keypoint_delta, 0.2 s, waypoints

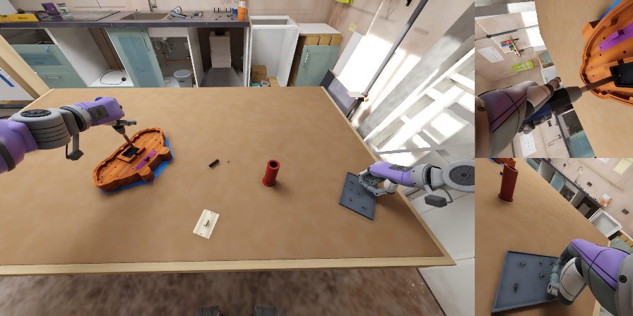R 426 474 267, 0 100 0, -44 0 90, 0, tips 18 40 106, 19 51 108, 7 43 71, -10 41 63. L -426 313 472, -53 36 76, -83 -4 -56, 0, tips 65 -96 78, 21 -38 82, 4 -35 74, -11 -27 55. Base. Head 0 50. Camera 1255, 0 77 64, 100 0 0

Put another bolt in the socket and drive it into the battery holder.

R500500500t500501500i500499500m500500500r500500500 L500503500496500497504500502t499500502i501500494m500498495r500497496
